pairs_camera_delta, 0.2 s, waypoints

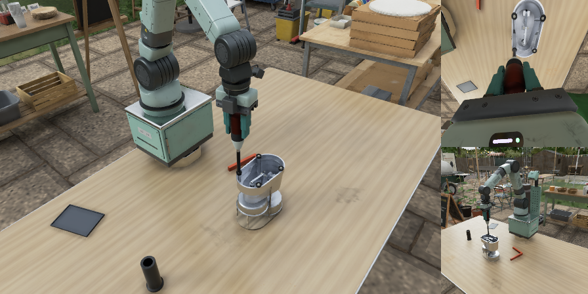R 46 -45 874, 6 79 62, 85 28 -44, 37. Camera 848, -5 -79 -62

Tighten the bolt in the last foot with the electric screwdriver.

position x=+0 y=+3 z=+3 rotation rx=+0.2 ry=-0.1 rz=+0.1 grip=-10
